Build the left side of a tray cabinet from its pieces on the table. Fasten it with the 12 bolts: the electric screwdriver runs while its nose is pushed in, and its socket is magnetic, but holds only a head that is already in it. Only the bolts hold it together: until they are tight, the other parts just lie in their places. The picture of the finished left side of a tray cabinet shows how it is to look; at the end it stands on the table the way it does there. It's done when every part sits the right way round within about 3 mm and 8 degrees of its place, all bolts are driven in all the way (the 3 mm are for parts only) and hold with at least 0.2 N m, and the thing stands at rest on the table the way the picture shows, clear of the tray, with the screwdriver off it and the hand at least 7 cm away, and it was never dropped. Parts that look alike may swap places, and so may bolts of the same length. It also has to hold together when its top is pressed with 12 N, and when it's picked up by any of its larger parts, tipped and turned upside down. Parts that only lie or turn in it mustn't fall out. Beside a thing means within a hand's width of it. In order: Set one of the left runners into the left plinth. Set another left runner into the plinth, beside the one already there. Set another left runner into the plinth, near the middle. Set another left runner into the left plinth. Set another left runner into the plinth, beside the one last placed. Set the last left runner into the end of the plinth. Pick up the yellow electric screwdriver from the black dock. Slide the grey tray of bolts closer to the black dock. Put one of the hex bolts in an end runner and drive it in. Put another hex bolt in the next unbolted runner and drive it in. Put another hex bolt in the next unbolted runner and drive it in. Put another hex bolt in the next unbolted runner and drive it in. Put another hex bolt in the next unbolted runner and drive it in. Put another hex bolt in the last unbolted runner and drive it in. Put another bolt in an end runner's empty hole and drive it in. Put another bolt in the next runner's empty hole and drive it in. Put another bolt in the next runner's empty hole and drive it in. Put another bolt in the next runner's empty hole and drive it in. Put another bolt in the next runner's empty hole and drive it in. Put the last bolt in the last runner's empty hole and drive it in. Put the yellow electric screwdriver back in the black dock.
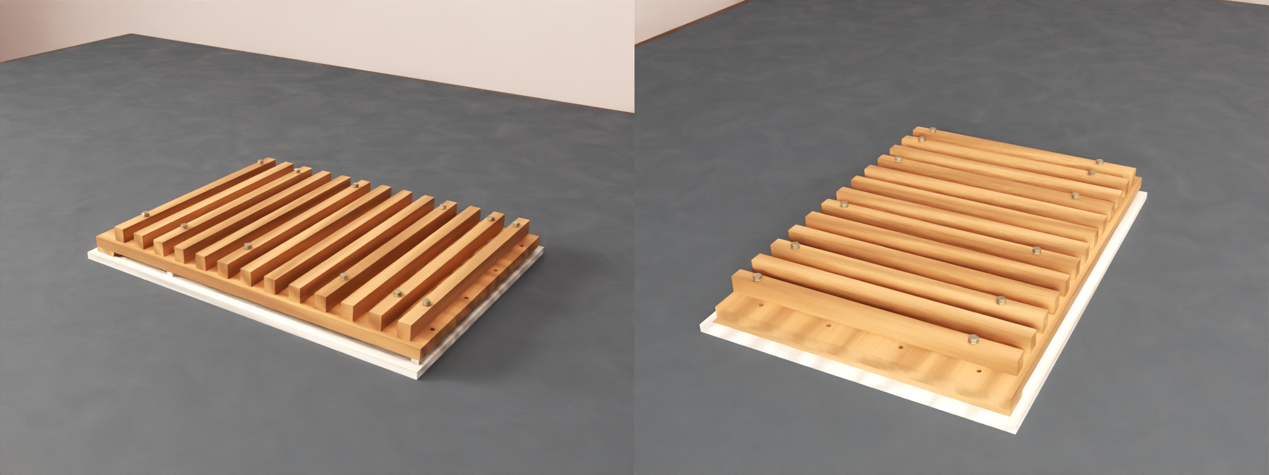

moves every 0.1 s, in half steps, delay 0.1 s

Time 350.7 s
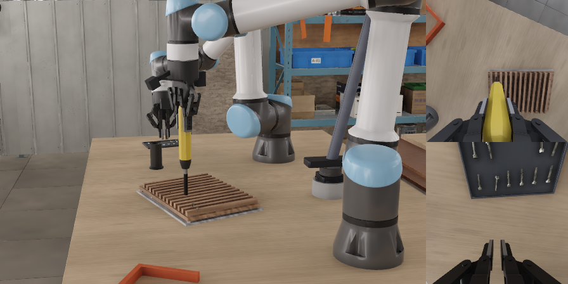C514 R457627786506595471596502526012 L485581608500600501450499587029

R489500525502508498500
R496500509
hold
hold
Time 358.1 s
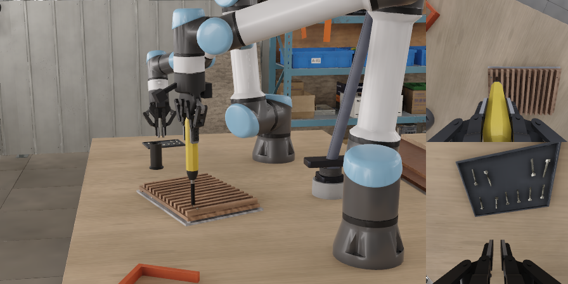C514 R454627792506595470598500520012 L489589610501600501450500587029

hold
hold
hold
hold
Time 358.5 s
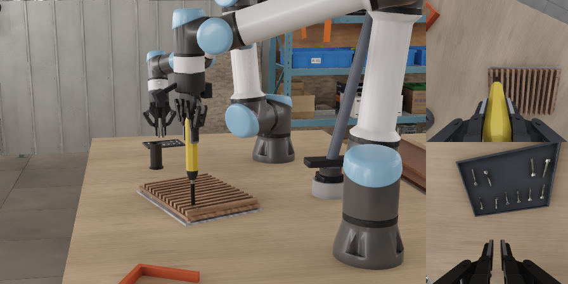C514 R454627792506595470598500520012 L489589610501600501450500587029

hold
L502506500
hold
hold
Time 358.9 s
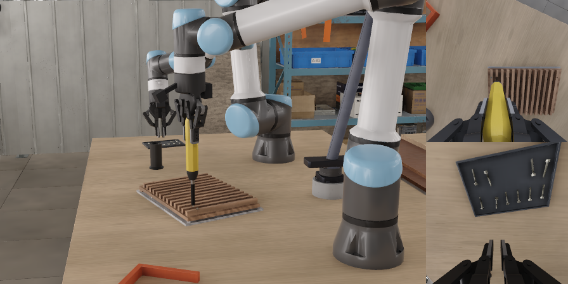C514 R454627792506595470598500520012 L490589610500600501450499587029

hold
L500506500
hold
hold
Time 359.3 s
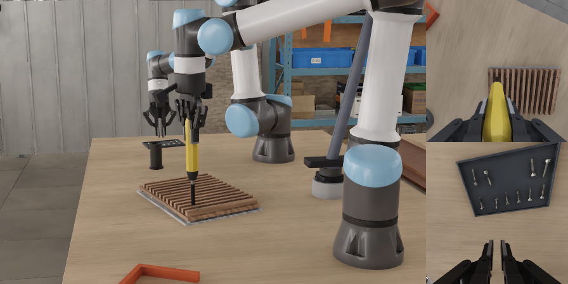C514 R454627792506595470598500520012 L490589610501600501450499587029

L500506500
hold
hold
hold
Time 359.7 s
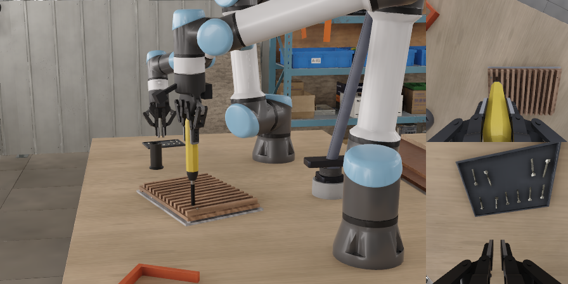C514 R454627792506595470598500520012 L490589610501600501450499587029

hold
L500506500
hold
hold
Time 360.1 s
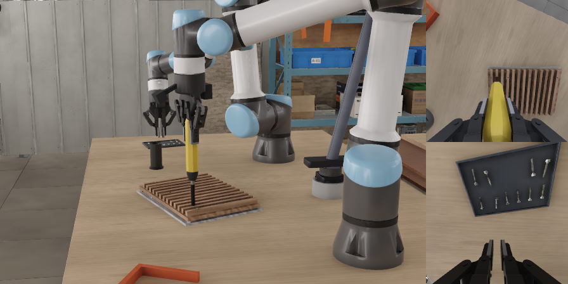C514 R454627792506595470598500520012 L490589610501600501450500587029

hold
hold
L502506500
hold
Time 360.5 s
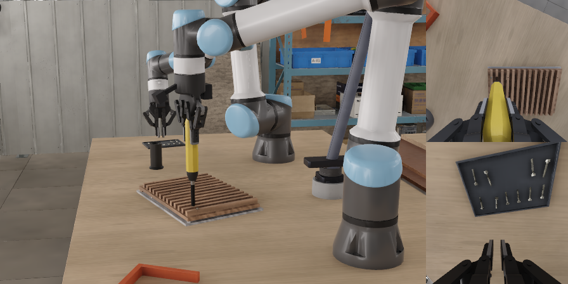C514 R454627792506595470598500520012 L490589610501600501450500587029

L500506500
hold
hold
hold
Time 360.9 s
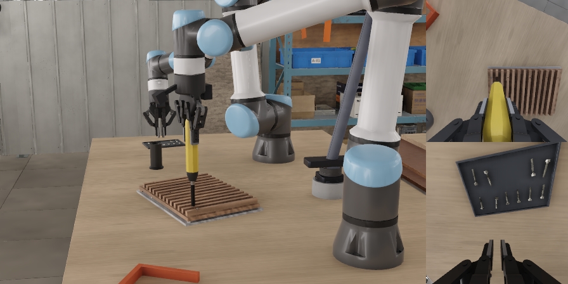C514 R454627792506595470598500520012 L490590610501600501450499587029

L500506500
hold
hold
hold
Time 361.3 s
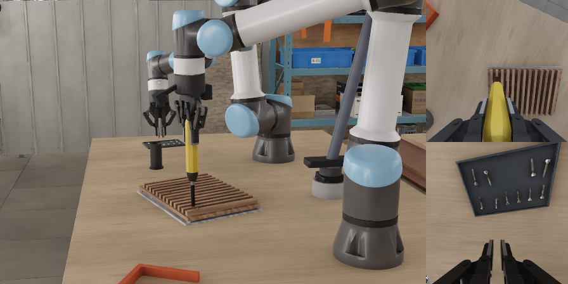C514 R454627792506595470598500520012 L489590610501600501450500587029

L502506500
hold
L500506500
hold
